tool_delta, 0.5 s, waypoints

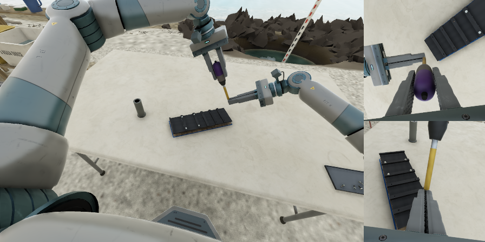R 238 461 509, -82 53 19, 22 0 97, 2. L 162 330 530, 46 88 -10, -86 47 20, 33. Base. Head 14 50. Camera 1335, 0 77 64, 100 0 0

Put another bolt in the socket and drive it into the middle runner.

R492499500500498500501 L500500501500500500467 B500500500 E499500
